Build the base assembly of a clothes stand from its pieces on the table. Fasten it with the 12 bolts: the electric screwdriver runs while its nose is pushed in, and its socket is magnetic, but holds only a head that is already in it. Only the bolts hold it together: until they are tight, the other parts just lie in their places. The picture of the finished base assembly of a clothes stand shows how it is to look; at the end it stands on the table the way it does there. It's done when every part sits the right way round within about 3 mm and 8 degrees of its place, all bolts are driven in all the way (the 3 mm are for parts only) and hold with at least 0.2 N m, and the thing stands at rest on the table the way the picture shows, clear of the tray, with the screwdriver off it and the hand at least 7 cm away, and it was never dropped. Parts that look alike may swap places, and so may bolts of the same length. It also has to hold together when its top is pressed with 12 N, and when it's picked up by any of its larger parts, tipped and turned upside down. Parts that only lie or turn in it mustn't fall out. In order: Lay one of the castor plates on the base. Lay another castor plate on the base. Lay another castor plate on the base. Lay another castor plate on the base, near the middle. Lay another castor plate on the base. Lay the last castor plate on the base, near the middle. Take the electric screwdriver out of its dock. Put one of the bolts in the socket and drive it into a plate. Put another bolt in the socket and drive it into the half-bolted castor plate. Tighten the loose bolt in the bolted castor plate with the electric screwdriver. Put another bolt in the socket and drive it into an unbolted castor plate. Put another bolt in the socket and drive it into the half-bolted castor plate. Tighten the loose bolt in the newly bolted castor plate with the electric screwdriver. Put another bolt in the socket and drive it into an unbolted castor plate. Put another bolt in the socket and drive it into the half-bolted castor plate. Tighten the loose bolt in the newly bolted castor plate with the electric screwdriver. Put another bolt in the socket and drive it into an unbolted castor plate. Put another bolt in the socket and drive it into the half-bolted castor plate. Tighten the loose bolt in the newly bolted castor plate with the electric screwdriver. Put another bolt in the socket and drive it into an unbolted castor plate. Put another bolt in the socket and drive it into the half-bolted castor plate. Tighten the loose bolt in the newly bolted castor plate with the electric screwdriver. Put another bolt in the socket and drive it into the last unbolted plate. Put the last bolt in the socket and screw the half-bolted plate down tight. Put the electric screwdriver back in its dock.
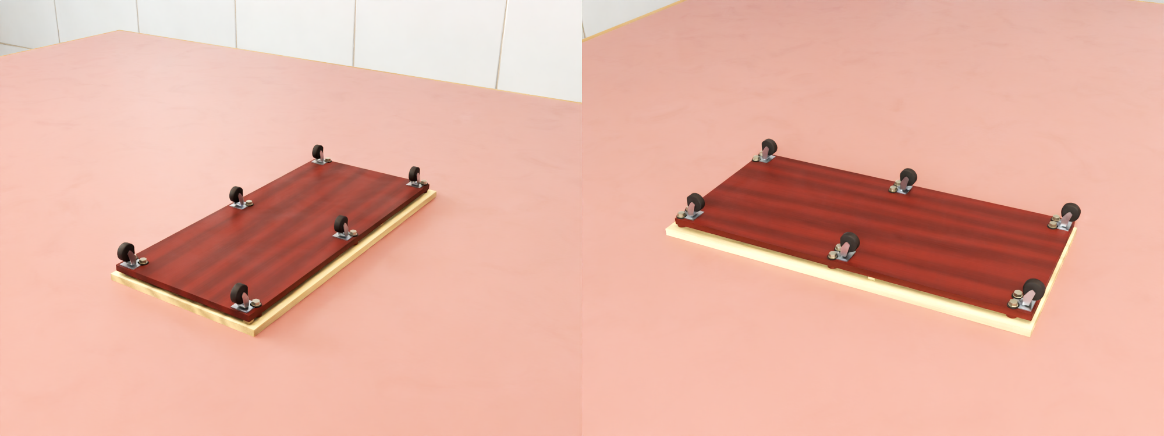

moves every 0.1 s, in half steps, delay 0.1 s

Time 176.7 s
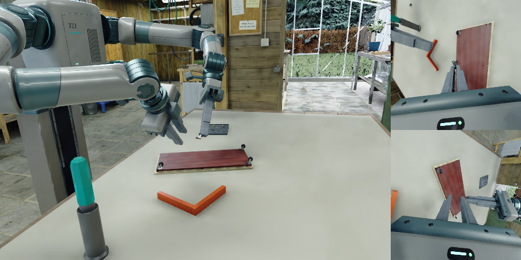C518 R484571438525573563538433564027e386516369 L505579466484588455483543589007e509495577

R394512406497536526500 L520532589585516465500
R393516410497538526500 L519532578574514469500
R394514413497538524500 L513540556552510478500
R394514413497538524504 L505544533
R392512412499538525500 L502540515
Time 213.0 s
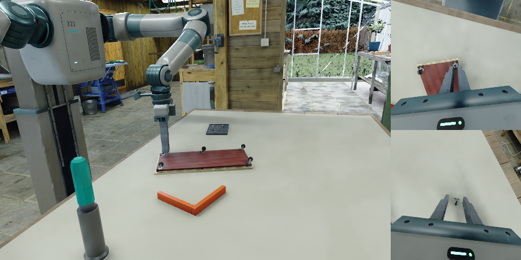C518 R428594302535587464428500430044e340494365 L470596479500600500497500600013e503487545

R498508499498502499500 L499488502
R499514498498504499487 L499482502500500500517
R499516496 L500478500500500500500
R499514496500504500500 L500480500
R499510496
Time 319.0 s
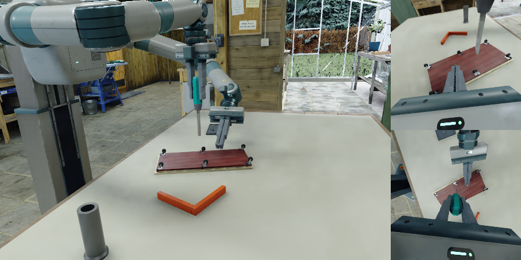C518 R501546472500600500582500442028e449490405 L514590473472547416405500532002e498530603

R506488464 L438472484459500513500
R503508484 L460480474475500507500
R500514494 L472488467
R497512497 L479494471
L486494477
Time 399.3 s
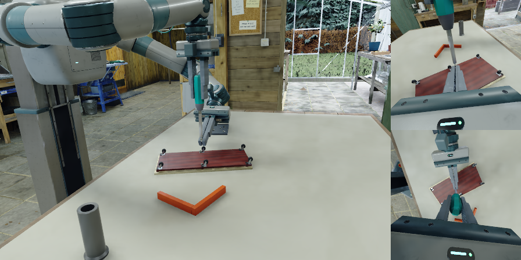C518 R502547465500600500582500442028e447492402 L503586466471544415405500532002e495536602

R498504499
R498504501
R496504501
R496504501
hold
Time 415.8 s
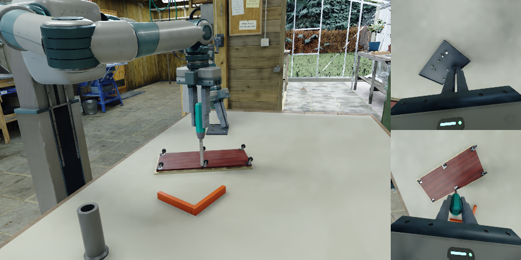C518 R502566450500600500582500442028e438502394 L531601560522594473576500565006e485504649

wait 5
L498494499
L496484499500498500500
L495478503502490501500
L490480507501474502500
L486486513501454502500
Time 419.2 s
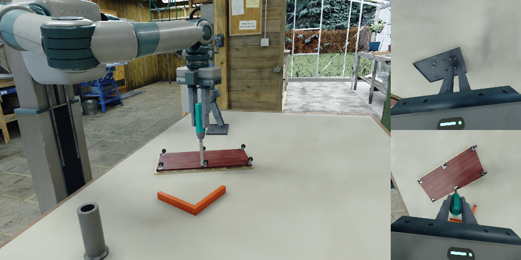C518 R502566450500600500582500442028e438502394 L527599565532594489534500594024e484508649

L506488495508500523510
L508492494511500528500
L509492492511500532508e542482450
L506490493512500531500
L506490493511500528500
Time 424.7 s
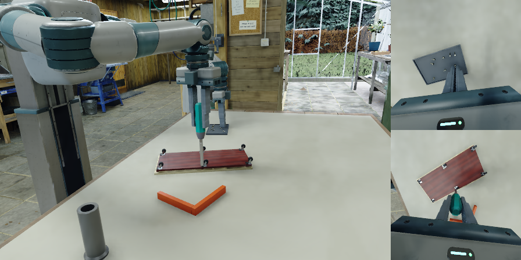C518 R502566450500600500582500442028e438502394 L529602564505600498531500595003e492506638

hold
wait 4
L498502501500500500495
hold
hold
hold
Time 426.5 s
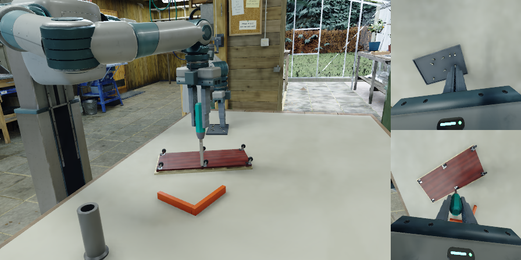C518 R502566450500600500582500442028e438502394 L529602564505600498531501595002e492506638

hold
hold
hold
hold
hold
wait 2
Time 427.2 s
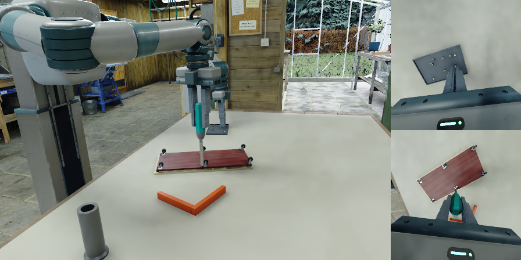C518 R502566450500600500582500442028e438502394 L529602564505600498531501595002e492506638

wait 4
L498500499
L496486499
R498498501 L497466497
R498500501 L498446487496498501500
R498502499 L499434475489498503500
R498504499 L495442440474494511500
R498506499 L487456400459492519500
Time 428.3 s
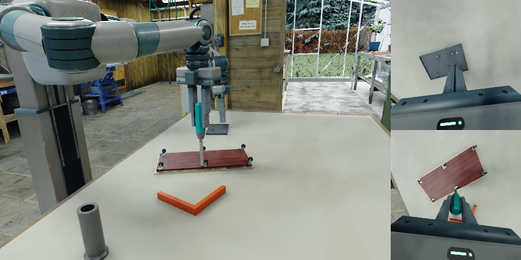C518 R502566450500600500582500442028e438502394 L529595562504600495530504595002e492504639

R498508499 L480472367447486526500
R498508499 L475480349441482531500e508538471
L475482343442474533500
L477480343444468536500
R498506501500500500500 L478482346450460542500
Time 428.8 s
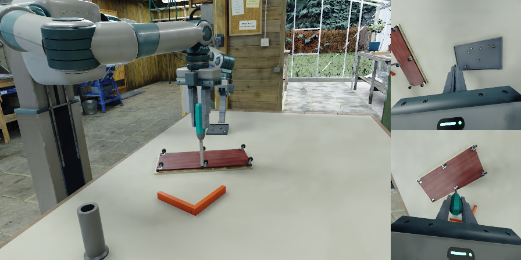C518 R502566450500600500582500442028e438502394 L525589533487590458512544589002e493510634

R501504504497500503500 L480486348459454548500
R505504506496500505500 L481486351469446556500e516554430
R507504506493500508500 L481484353478442560500
R507506506495500509500 L482482353489436568500
R507506506493500508500 L480482355497432574500
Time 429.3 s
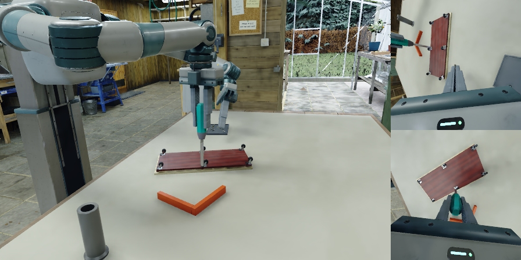C518 R503566451496600496582501442028e442501398 L522586504477572434463556574002e496520621

R505508504 L478486354506426581500
L478488356511424584500
L479492367516428582500e524504397
L480498382516436573500
L481512407513452556500
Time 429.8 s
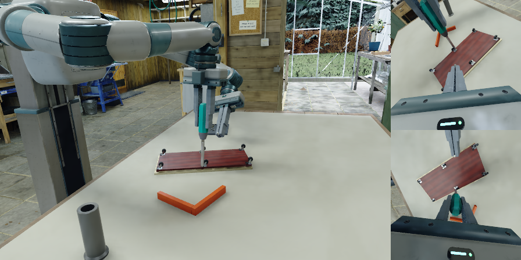C518 R504567451493600495582502442028e444501400 L518585477474563427412516544002e501522602

R496506499 L483528430508470536500
R498506499 L484538449505484518500
R498508499 L484544462
L489540474
L492532483
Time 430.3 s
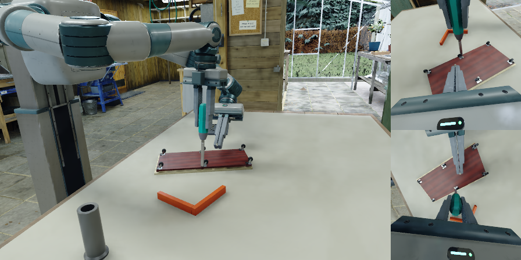C518 R504567451493600494582502442028e444501400 L515592466474562426405500533002e501526592

L494526492
L497518497
R496506499 L497514497
L498510499
L496510499
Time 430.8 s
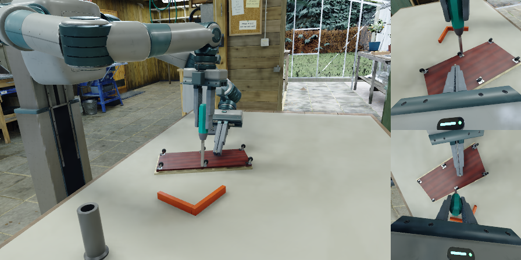C518 R504567451493600495582502442028e444501400 L515596465474562426405500532002e500529590

L498510499
L498508499
L498508501
L498510501
hold
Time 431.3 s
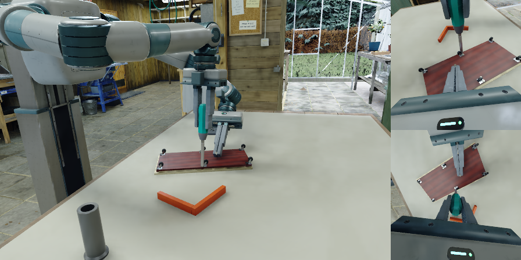C518 R504567451494600494582502442028e444501400 L515597465475561425405500532002e500530590

hold
hold
hold
hold
hold
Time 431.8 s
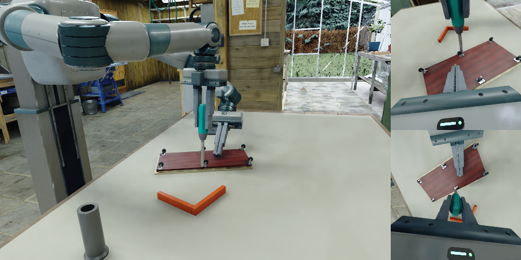C518 R504567451494600494582502442028e444501400 L515597465474561425405500532002e499530590

hold
hold
hold
hold
hold
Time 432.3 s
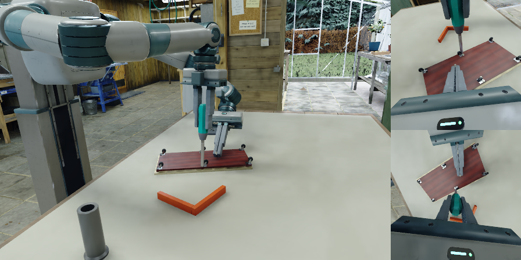C518 R504567451494600494582502442028e444501400 L515597465474561425405500532002e499530590

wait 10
R495502496502500499500
R493498496503500497500
R492494493506500495500
R489492495506500493500
R492492493506500493500
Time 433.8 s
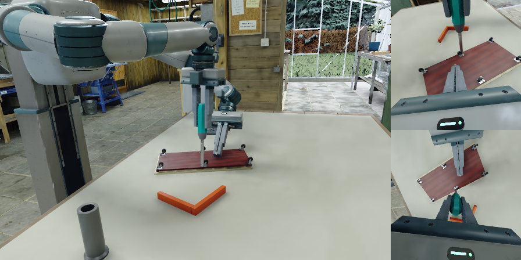C518 R503566451496600497582501442028e442501398 L515597465474561425405500532002e499530590

R491488495504500493500
R493486496506500495500
R492484500
R493488504
R495494509501500498500
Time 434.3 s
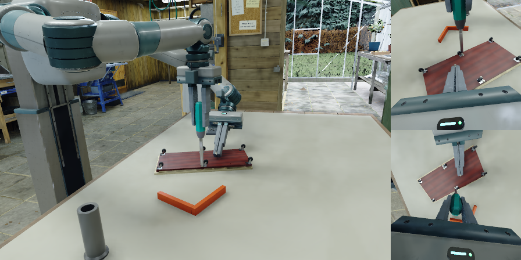C518 R502565450500600500582500442028e439501395 L515597465474561425405500532002e499530590

R500496513
R502498513
R503500511
R502502507
R501502504
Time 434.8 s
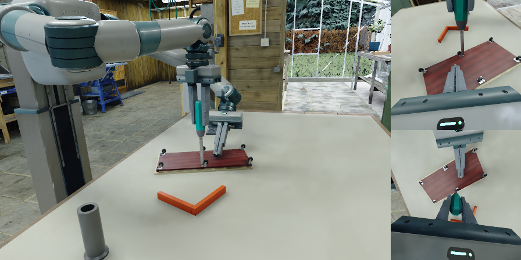C518 R502565452500600500582500442028e440501396 L515597465474561425405500532002e499530590

R497502503
R496502501
R494502498
R497502497
R499502496
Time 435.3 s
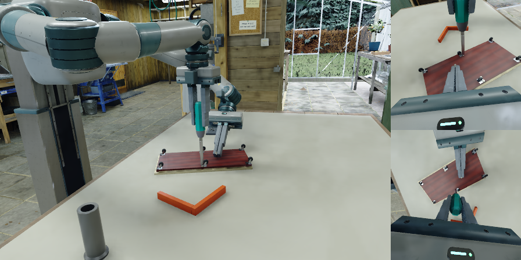C518 R502565452500600500582500442028e439502395 L515597465474561425405500532002e499530590

R501504498
R502504501
hold
R499506502
R498506501
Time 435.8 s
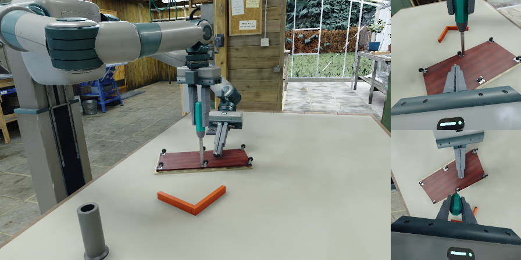C518 R502566452500600500582500442028e440502396 L515597465474561425405500532002e499530590

R496508499
R497508497
hold
R499508498
hold
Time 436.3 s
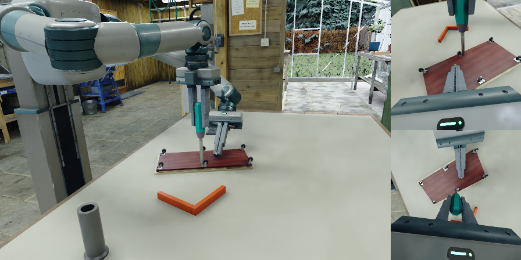C518 R502566452500600500582500442028e439502395 L515597465474561425405500532002e499530590

R498508499
R498508499
hold
hold
R498506499
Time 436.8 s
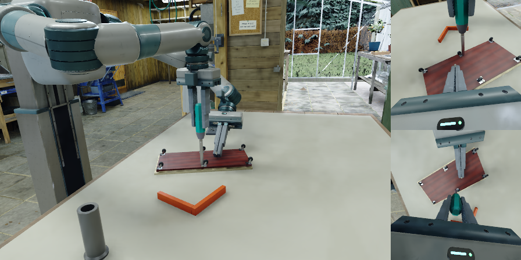C518 R502567452500600500582500442028e439503396 L515597465474561425405500532002e499530590

hold
hold
hold
hold
hold
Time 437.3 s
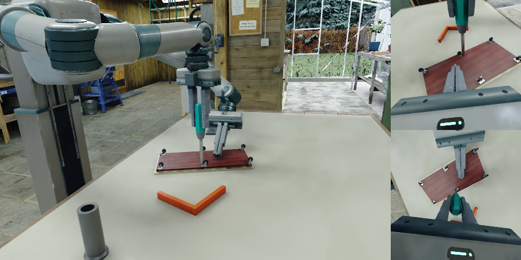C518 R502567453500600500582500442028e439503396 L515597465474561425405500532002e499530590

hold
hold
hold
hold
hold
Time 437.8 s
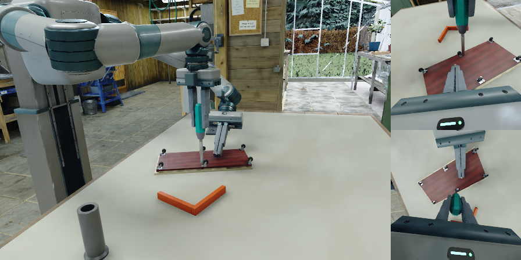C518 R502567452500600500582500442028e439503396 L515597465474561425405500532002e499530590

hold
hold
R498504499500502500500
hold
hold
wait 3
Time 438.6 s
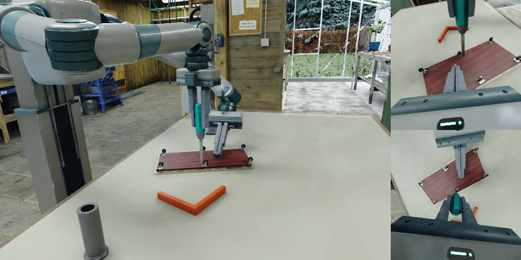C518 R502567453500600500582500442028e439503396 L515597465474561425405500532002e499530590

hold
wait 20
R498500499
R498496499
R498494499
R496492499
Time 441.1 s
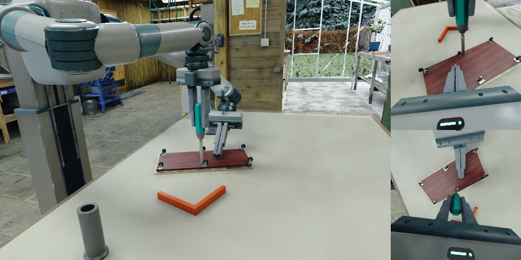C518 R502566453500600500582500442028e439503395 L515597465474561425405500532002e499530590

R496488499
R498484499
R498478501
R497472503
R496468505
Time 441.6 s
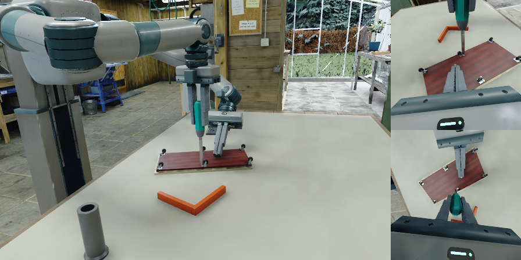C518 R502564452500600500582500442028e439502395 L515597465474561425405500532002e499530590

R496458507 L497500503500500500500
R495444511 L494482505498500501500
R498428527 L481464515484500506500
R502412551 L462442531463500512500
R503410568 L448438543444500519500
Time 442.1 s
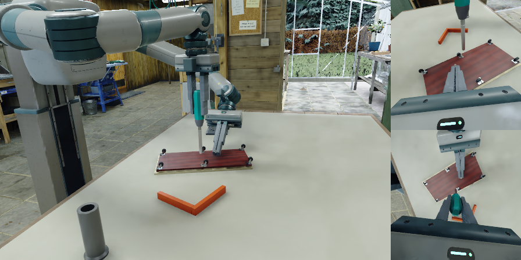C518 R502555455500600500581500442028e440497396 L514594465473558423405500532002e499530592

R502418571 L443444544438500521500
R502446557 L450458527444498519500
R501478534 L461472499463498512500
R498502514 L471486477
R498512501 L481494472491500502500
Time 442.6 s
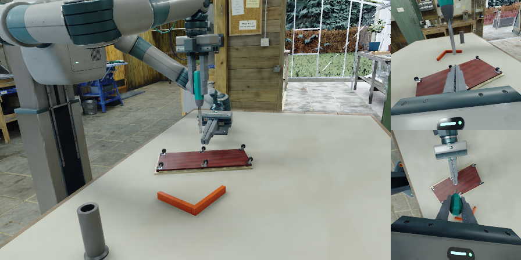C518 R502544466500600500582500442028e447490403 L504585470469526409405500532002e485549605

R498512499 L486498475
R498506501 L490498483
L493498488
L494498492
hold
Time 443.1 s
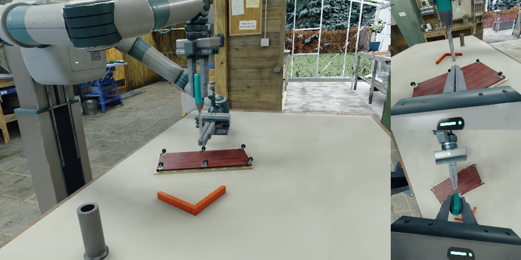C518 R502546466500600500582500442028e447492403 L502585466469524408405500532002e485551602

hold
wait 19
R498498499
R496502499
R497506497
R496508499
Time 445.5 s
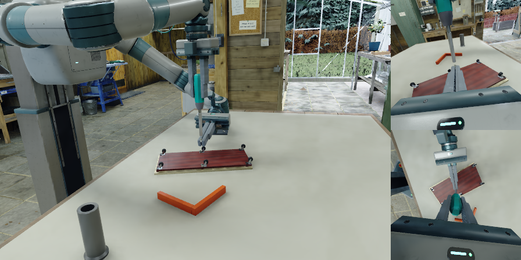C518 R502546466500600500582500442028e447492403 L502585466469524408405500532002e485551602

R496508499
hold
R498504501
R498504501
hold
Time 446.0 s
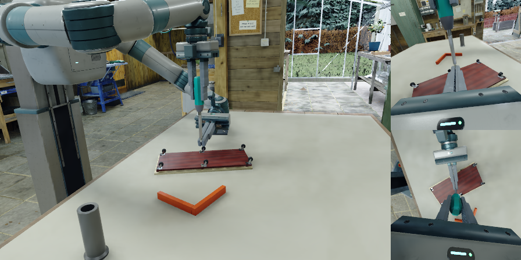C518 R502548466500600500582500442028e447493403 L502585466469524408405500532002e485551602

R498502499
hold
hold
hold
hold
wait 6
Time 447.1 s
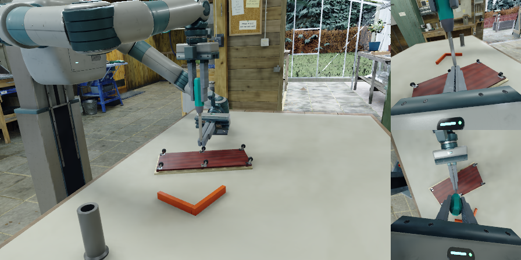C518 R502549465500600500582500442028e447493402 L502585466469524408405500532002e485551602

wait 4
R498498501
R495500503500498500500
R495500503500466500500
R496500501500422500500
R496500499500382500500
R498500499500358500500
R496500501500350500500
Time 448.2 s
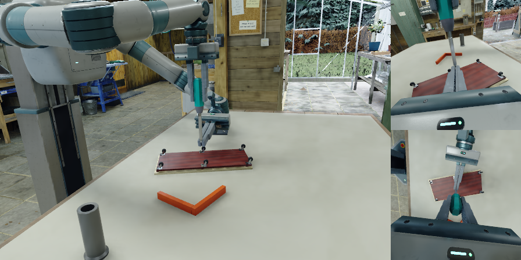C518 R502549466500600500598500480028e447493402 L502586466469525408405500532002e485551602

R498498501500350500500
R495498503500412500500
R495498503500502500500
R496498501500584500500
R496498499500628500500
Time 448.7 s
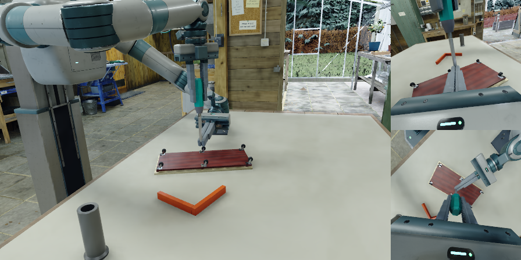C518 R502549466501600500595499530028e447492402 L502585466469525408405500532001e485551602

R499498498502646501500
R503496497502652501500
R502496499500654500500
R499496502500654500500e504502507
R497496503498654499500 Le503496497
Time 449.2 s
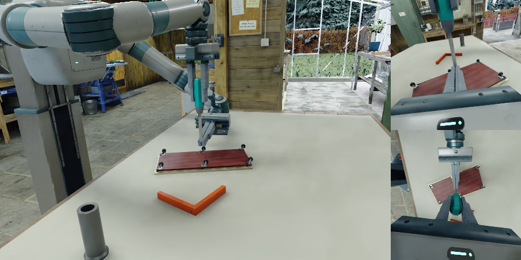C518 R502549465500600500583500444028e447494402 L502585466469524408405500532002e485551602

R496496501501652498500
R494498498500588500500
R497498497500498500500
R498498499500416500500
R498496501500372500500
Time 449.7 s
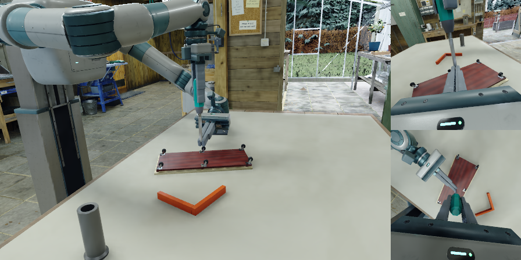C518 R502550465500600500544500410028e447495402 L502585466469524408405500532002e485550602

R498496501500388500500 L498496501
R498496501500428500500
hold
hold
hold
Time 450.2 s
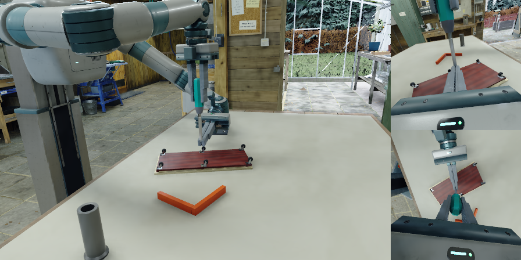C518 R502549465500600500581500441028e447494402 L502585466469524408405500532001e485550602

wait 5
L498498499500500500514
hold
hold
hold
L498498501
